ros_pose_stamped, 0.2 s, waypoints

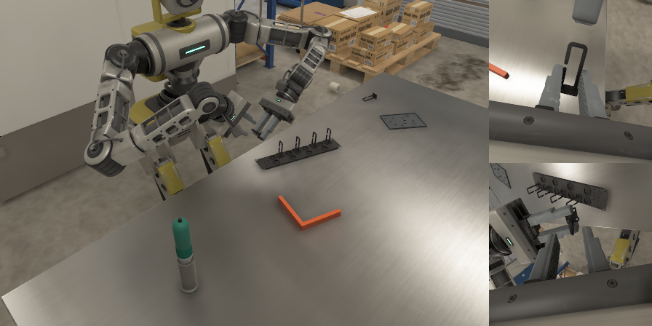R 388 -42 970, 0 71 -71, -11 -70 -70, 29. L 387 11 922, 0 -81 -59, -100 0 0, 20. Base. Camera 1066 -709 1590, -56 54 -62, 69 72 0
right_pose: {position: {x: 0.3876, y: -0.0424, z: 0.9697}, orientation: {x: -0.923, y: 0.053, z: 0.021, w: 0.382}}
right_gripper: {position: 0.0286}
left_pose: {position: {x: 0.3873, y: 0.0111, z: 0.9217}, orientation: {x: 0.630, y: -0.630, z: 0.322, w: 0.320}}
left_gripper: {position: 0.0204}
base: {forward: 0.0000, left: 0.0000, turn_left: 0.000}

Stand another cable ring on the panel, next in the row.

right_pose: {position: {x: 0.3875, y: -0.0364, z: 0.9641}, orientation: {x: -0.923, y: 0.053, z: 0.021, w: 0.382}}
right_gripper: {position: 0.0267}
left_pose: {position: {x: 0.3873, y: 0.0115, z: 0.9215}, orientation: {x: 0.630, y: -0.630, z: 0.322, w: 0.320}}
left_gripper: {position: 0.0002}
base: {forward: 0.0004, left: 0.0000, turn_left: 0.000}
